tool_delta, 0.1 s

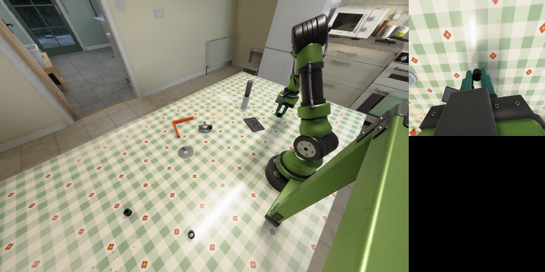R 441 491 646, 0 100 3, 77 2 -64, 20. Camera 547, 0 73 69, 100 0 0

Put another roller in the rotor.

R464467490503503491480
